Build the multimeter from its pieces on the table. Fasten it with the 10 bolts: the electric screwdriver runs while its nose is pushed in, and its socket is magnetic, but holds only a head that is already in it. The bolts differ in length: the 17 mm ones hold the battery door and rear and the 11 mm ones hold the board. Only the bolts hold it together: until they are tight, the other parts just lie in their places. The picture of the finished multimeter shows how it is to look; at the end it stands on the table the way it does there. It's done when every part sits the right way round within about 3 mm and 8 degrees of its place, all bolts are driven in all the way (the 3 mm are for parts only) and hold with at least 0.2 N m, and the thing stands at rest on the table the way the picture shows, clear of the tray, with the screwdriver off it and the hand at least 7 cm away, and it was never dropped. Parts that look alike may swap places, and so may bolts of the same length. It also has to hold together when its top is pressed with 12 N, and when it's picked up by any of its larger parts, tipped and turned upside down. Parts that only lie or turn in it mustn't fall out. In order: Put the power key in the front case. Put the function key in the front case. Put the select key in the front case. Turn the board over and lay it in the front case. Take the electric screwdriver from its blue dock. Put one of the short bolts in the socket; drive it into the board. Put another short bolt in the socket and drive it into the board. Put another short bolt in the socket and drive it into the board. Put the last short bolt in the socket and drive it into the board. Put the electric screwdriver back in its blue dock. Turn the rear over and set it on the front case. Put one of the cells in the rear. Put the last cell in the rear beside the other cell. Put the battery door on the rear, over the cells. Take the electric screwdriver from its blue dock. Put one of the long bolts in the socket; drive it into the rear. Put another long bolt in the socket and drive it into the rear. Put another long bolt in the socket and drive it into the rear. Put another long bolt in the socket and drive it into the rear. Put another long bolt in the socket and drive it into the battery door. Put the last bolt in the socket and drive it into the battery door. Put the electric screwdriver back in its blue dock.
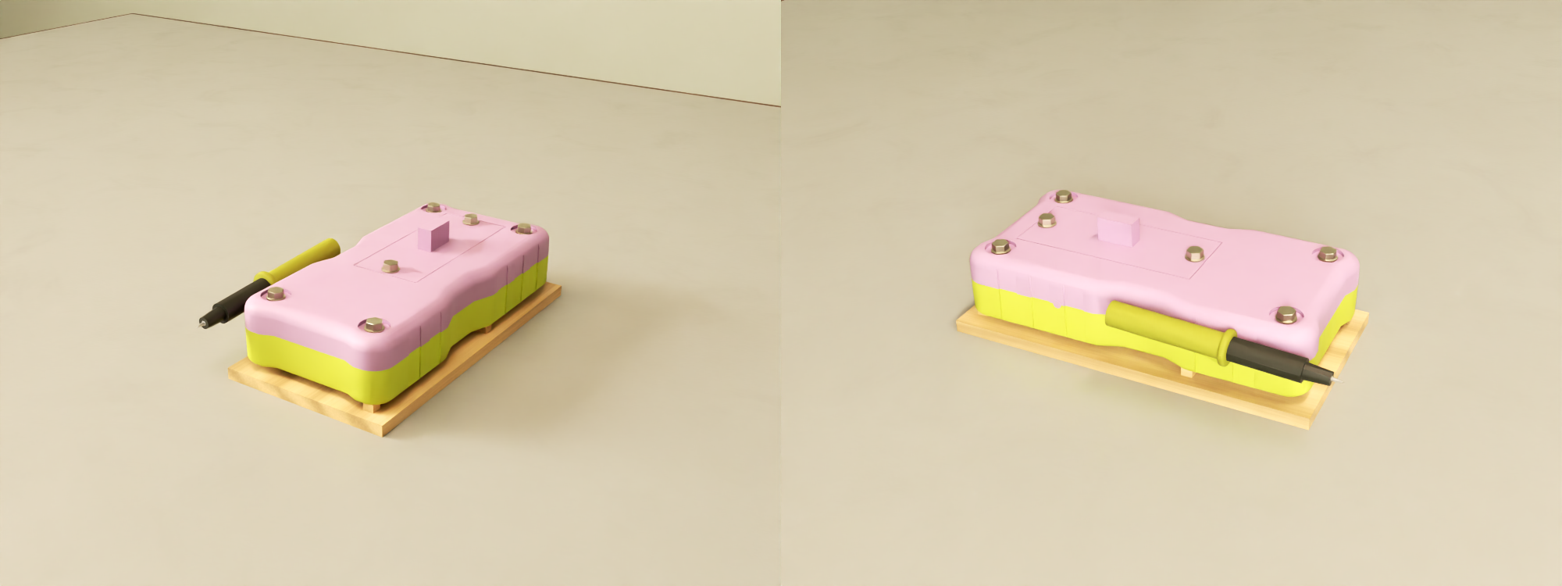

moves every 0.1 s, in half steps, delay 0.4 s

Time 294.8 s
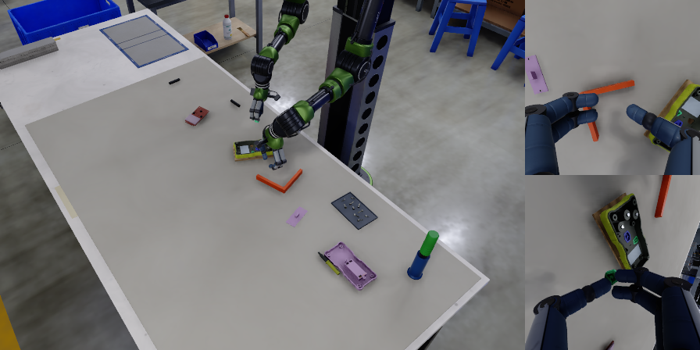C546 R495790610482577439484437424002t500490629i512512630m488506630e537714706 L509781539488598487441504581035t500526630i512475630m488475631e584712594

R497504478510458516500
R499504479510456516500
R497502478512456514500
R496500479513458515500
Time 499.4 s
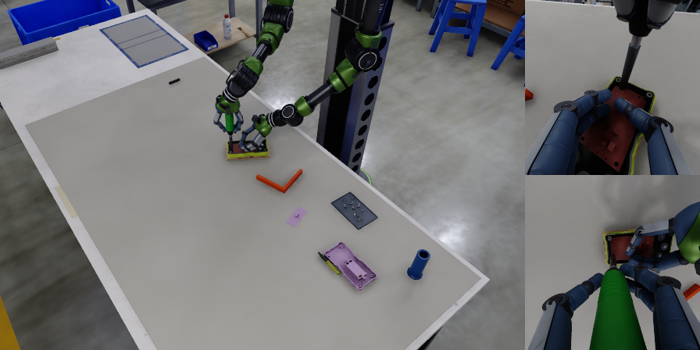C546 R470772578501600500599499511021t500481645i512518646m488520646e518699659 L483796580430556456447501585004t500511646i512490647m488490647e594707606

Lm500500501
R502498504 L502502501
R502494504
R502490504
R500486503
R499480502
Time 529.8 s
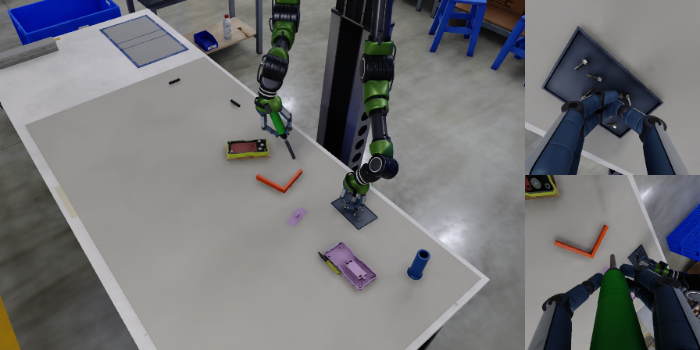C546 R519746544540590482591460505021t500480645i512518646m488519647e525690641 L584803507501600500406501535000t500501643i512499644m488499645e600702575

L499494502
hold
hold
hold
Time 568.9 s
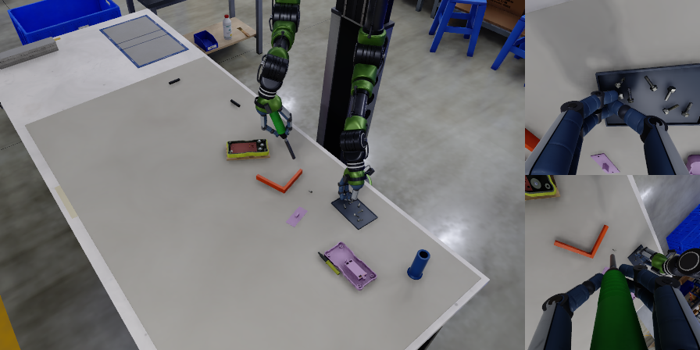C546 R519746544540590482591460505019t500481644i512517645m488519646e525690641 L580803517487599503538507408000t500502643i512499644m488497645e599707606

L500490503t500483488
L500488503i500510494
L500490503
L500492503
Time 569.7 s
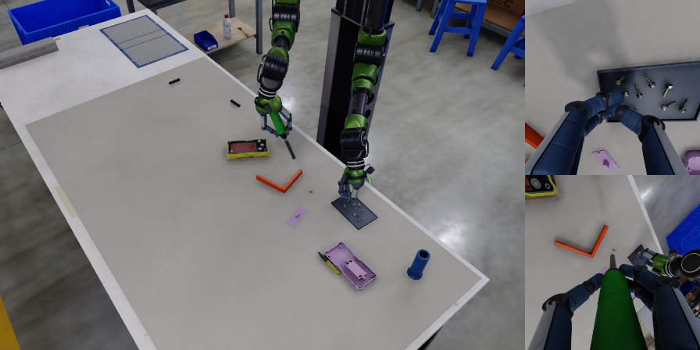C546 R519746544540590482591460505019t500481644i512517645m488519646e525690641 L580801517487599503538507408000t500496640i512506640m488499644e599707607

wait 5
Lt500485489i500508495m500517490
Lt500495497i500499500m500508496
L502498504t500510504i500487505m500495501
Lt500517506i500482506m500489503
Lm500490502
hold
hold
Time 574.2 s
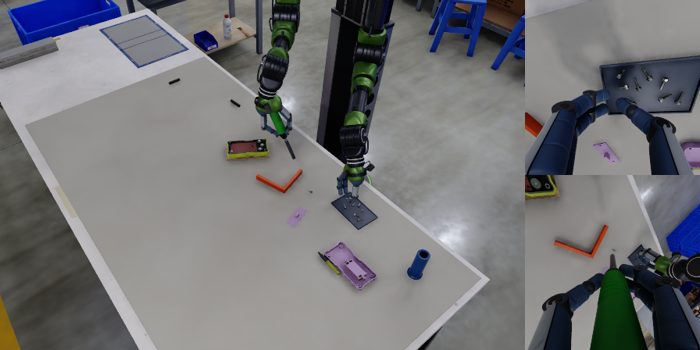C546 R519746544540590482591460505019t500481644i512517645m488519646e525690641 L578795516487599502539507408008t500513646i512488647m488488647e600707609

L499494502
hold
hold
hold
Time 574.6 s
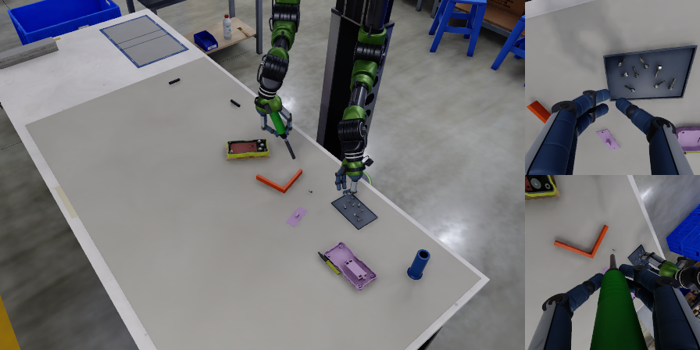C546 R519747544540590482591460505019t500481644i512517645m488519646e525690641 L576789515487599502538507408008t500513646i512488647m488488647e600707609

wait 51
L500500503
L504506501500502497500
L507516501498502493500
L516532500497504488500
L520544500496506482500
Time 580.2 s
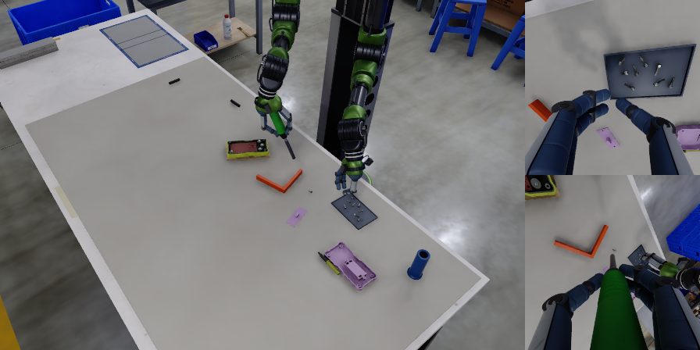C546 R519746544540590482591460505019t500481644i512517645m488519646e525690641 L576789515487599503538507408008t500513646i512488647m488488647e600707609

L520548500496506482500
L514544501497504485500
L509534502497502490500
L504522501
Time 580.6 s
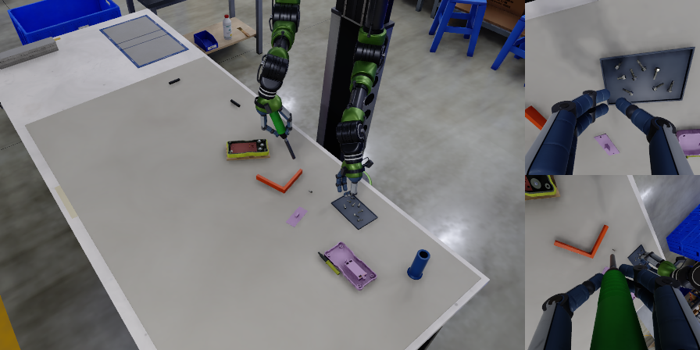C546 R519746544540590482591460505019t500481644i512517645m488519646e525690641 L578794515493600502537504407008t500513646i512488647m488488647e599707607

L503510502
hold
hold
hold
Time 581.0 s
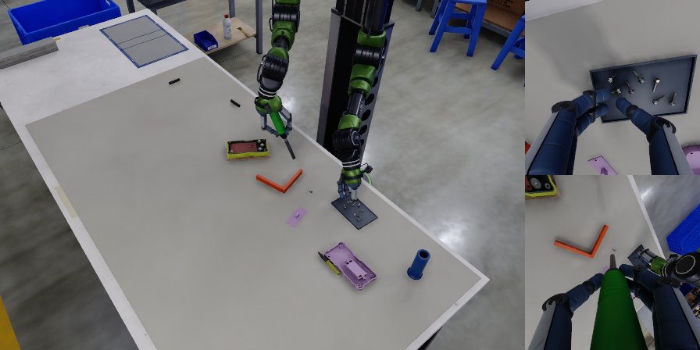C546 R519746544540590482591460505019t500481644i512517645m488519646e525690641 L580801514500600501535500406008t500513646i512488647m488488647e598707604

hold
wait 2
L500500500
L500502500
L502504501
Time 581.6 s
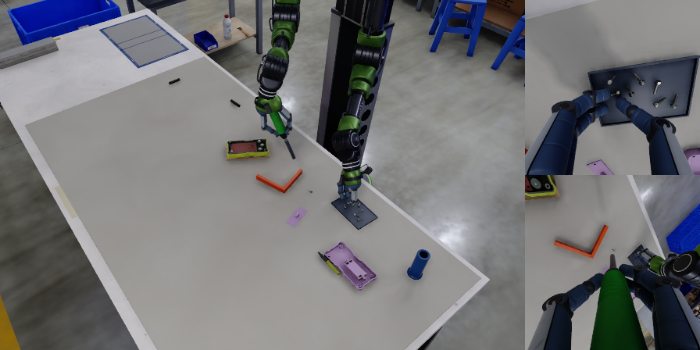C546 R519747544540590482591460505019t500481644i512517645m488519646e525690641 L581801514500600500535500406008t500513646i512488647m488488647e598707604

hold
L502502504
L500502503
L500504503
L500504503
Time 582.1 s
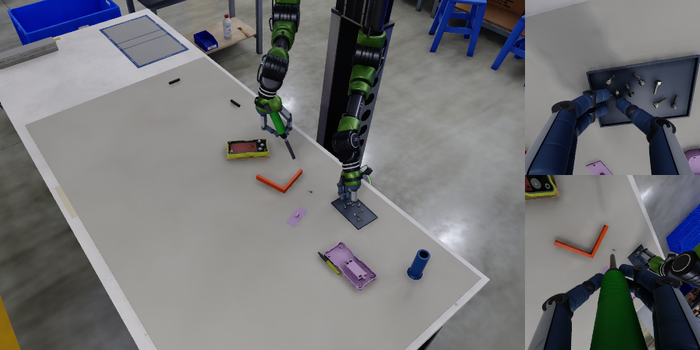C546 R519746544540590482591460505019t500481644i512517645m488519646e525690641 L581802514500600500535500406008t500513646i512488647m488488647e598707604

L500498503
Lm500501500
hold
hold
hold
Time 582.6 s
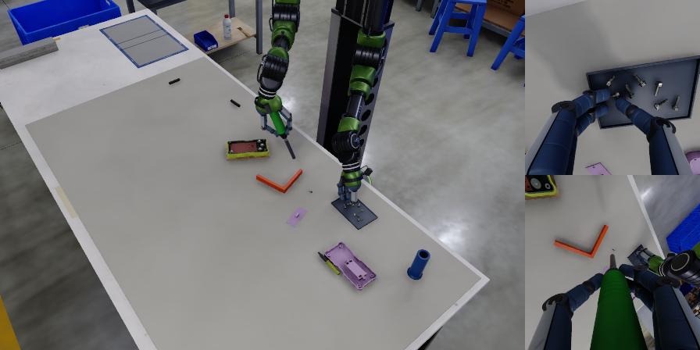C546 R519746544540590482591460505019t500481644i512517645m488519646e525690641 L581803514500600500535500406008t500513645i512488647m488488647e598707603

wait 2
L500498503
Lt500495500i500505500m500505500
hold
Lt500495500i500505500m500505500
Lt500499500i500501500m500501500
Lt500495498i500504498m500504498
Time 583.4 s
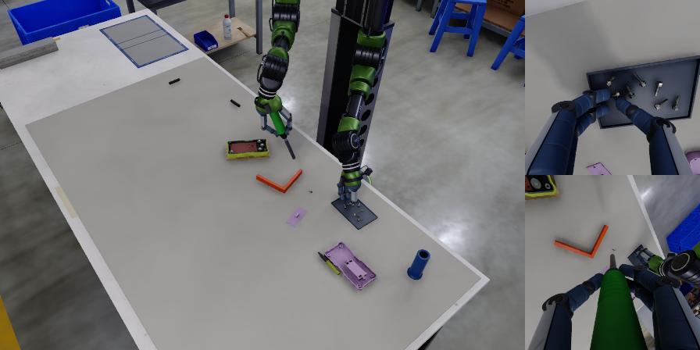C546 R519746544540590482591460505019t500481644i512517645m488519646e525690641 L581803514500600500535500406008t500513646i512488647m488489647e598707604

L500500503t500489495i500508496m500508496
Lt500485492i500512494m500512494
Li500510496m500510496
Lm500509496
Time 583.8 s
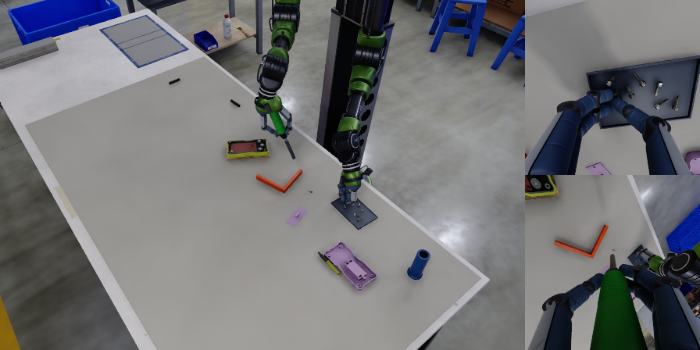C546 R519746544540590482591460505019t500481644i512517645m488519646e525690641 L581803514500600500535500406000t500508645i512493647m488493647e598707604

L500498503t500491495
L500500503
hold
hold
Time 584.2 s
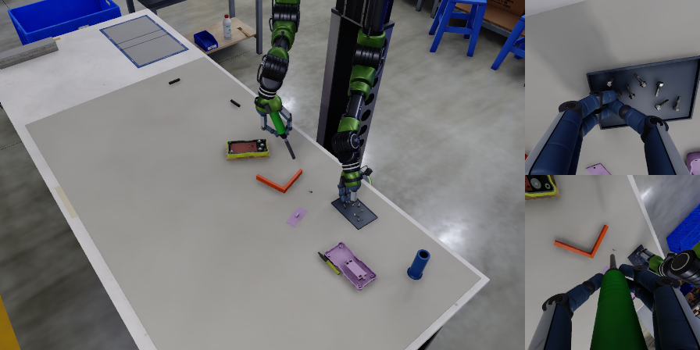C546 R519746544540590482591460505019t500481644i512517645m488519646e525690641 L581803514500600500535500406000t500502642i512499644m488497645e598707604

hold
hold
hold
hold
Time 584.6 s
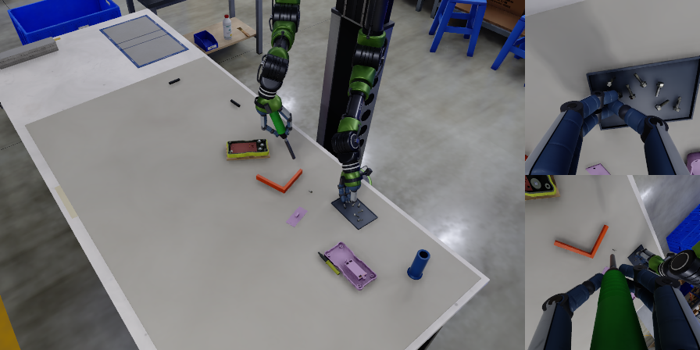C546 R519746544540590482591460505019t500481644i512517645m488519646e525690641 L581803514501600500535500406000t500502642i512499644m488497645e598707603

Lt500486492i500510495m500513494
L500496503t500478485i500517490m500519489
L500492503m500519489
L500490503t500478485i500517490m500519489
L500488503m500518490
L500490503
L500490503
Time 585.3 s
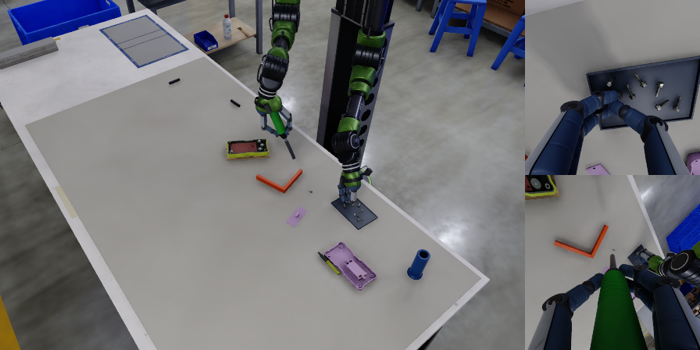C546 R519747544540590482591460505019t500481644i512517645m488519646e525690641 L581803514500600500535500406000t500501642i512499644m488499644e598707604

hold
L502494501
hold
hold
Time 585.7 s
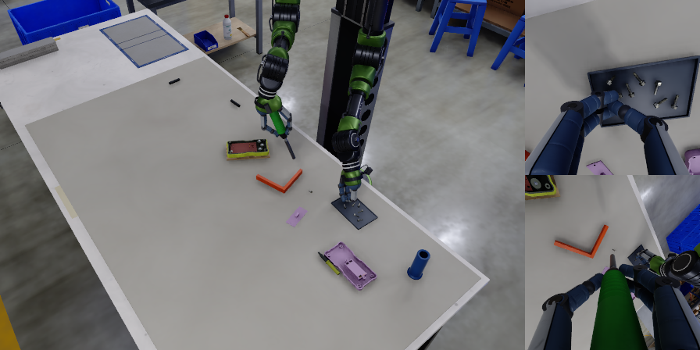C546 R519746544540590482591460505019t500481644i512517645m488519646e525690641 L581802514500600500535500406000t500501642i512499644m488499644e598707604

hold
hold
hold
hold
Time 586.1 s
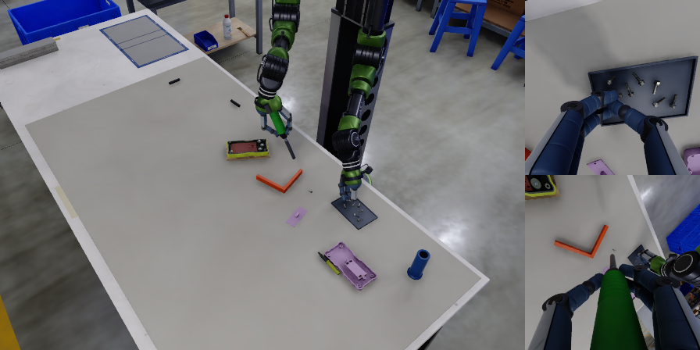C546 R519746544540590482591460505019t500481644i512517645m488519646e525690641 L581801514500600500535500406000t500501642i512499644m488499644e598707605

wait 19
L500496503
L500488503
L500478503499498502500
L498468506501488508500
L494466508504476518500
L491470511505462532500
L486480515508450542500
L482486516510444549500
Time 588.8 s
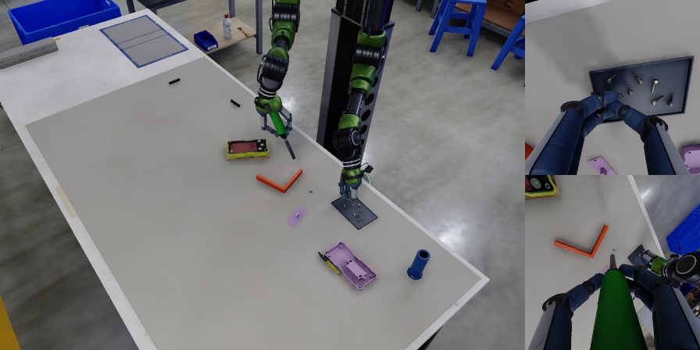C546 R519747544540590482591460505019t500481644i512517645m488519646e525690641 L581798514499600500537500407000t500501642i512499644m488499644e599707606

L479490517512440550500
L479492517515440550500
L480492520516440548500
L481492521519440548500
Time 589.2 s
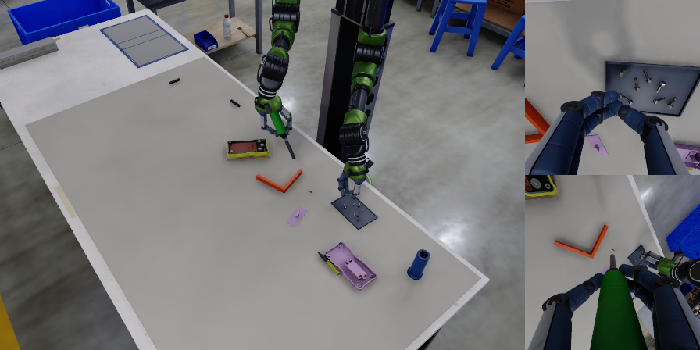C546 R519746544540590482591460505019t500481644i512517645m488519646e525690641 L577794517473596501561518423000t500501642i512499644m488499644e600707609

L483492522519440548500
L481492521521440547500
L481492521524440547500
L478492521527442547500
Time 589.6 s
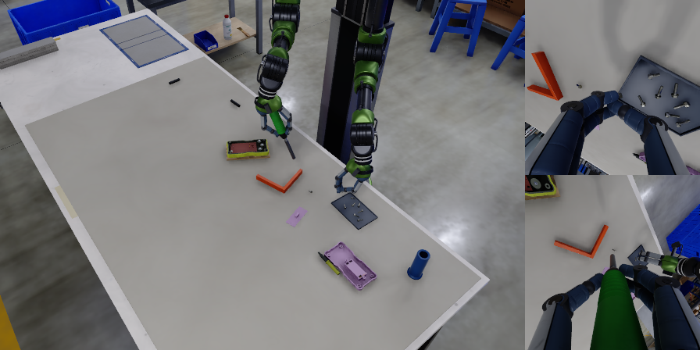C546 R519747544540590482591460505019t500481644i512517645m488519646e525690641 L573793519450586496575541448000t500501642i512499644m488500644e600707611

L477492520527442547500
L475492519530444546500
L475492519533444546500
L474492520535446546500
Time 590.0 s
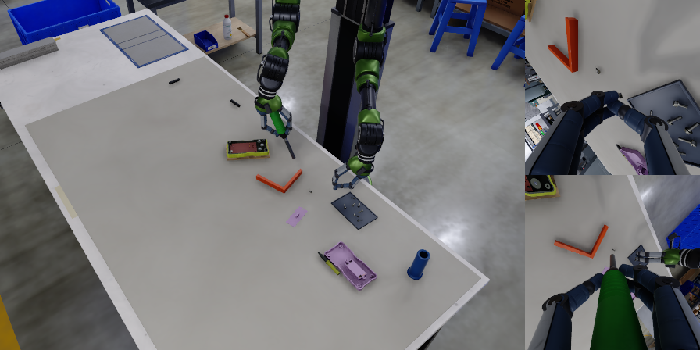C546 R519746544540590482591460505019t500481644i512517645m488519646e525690641 L570792522431570485572567483000t500501642i512499644m488500644e600707613

L475492519535446546500
L474492520538448545500
L474490520540450546500
L473490522543452546500
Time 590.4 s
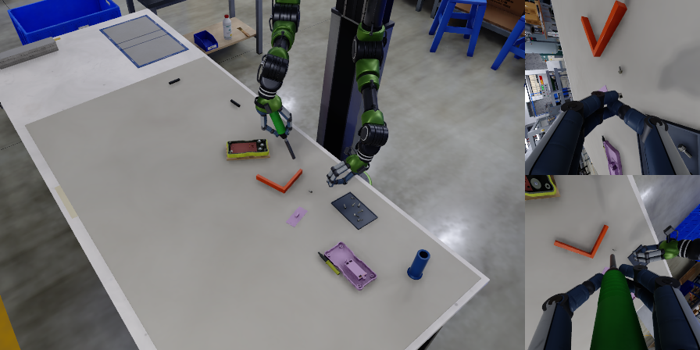C546 R519746544540590482591460505019t500481644i512517645m488519646e525690641 L565790525421554470550584519000t500501642i512499644m488500644e599707615

L473490522545454546500
L473490522548456545500
L471490521548458545500
L471490521550460547500
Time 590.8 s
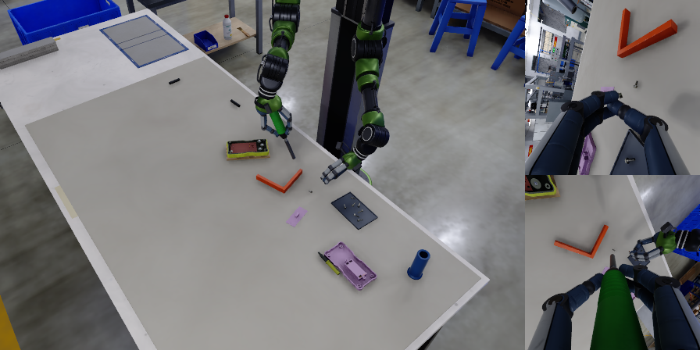C546 R519746544540590482591460505019t500481644i512517645m488519646e525690641 L560789528420541456516585551000t500501642i512500644m488500644e599707617

L470490522551462545500
L471490523554466545500
L471488523555468546500
L473488522557472547500
